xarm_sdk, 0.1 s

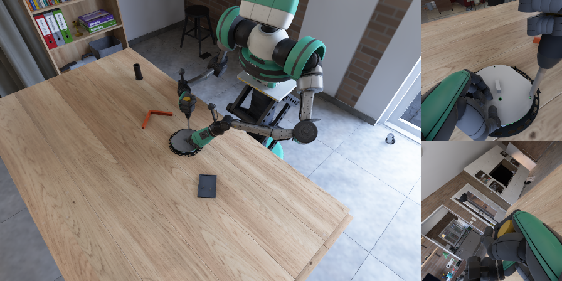R 440 -49 971, -14 98 12, 99 13 9, 0, tips 36 64 102, 19 35 71, 5 34 70, -9 31 65, -22 30 62. L 477 -37 780, -11 -49 -87, -98 22 0, 3, tips 17 -34 106, 18 -60 108, 6 -44 74, -10 -40 66, -21 -39 60. Base. Camera 1036 639 1774, -46 -47 -75, -72 69 1
right.set_servo_cartesian([440.4, -48.7, 971.4, 36.6, -81.1, -119.0])
right.set_gripper_position(0)
right.move_thumb(36.0, 63.8, 102.5)
right.move_index(19.5, 35.0, 71.2)
right.move_middle(5.2, 34.0, 70.2)
right.move_ring(-8.9, 30.7, 65.3)
right.move_little(-21.7, 30.0, 62.2)
left.set_servo_cartesian([477.2, -36.8, 779.9, 180.0, -30.0, -102.7])
left.set_gripper_position(30)
left.move_thumb(17.5, -33.5, 106.3)
left.move_index(18.4, -60.3, 107.8)
left.move_middle(6.2, -43.6, 74.0)
left.move_ring(-10.0, -40.2, 66.4)
left.move_little(-20.9, -39.2, 59.8)
base.move(0.0, 0.0, 0.0)

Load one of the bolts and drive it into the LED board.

right.set_servo_cartesian([440.1, -49.6, 971.0, 37.4, -81.3, -119.7])
right.move_thumb(34.2, 66.2, 101.4)
right.move_index(20.7, 44.0, 56.3)
right.move_middle(5.1, 44.0, 59.3)
right.move_ring(-10.1, 43.7, 53.3)
right.move_little(-21.7, 40.2, 45.5)
left.set_gripper_position(34)
left.move_thumb(17.5, -34.2, 106.6)
left.move_index(18.1, -59.5, 108.0)
left.move_middle(6.1, -43.5, 74.0)
left.move_ring(-10.1, -40.7, 66.4)
left.move_little(-20.6, -39.2, 59.8)
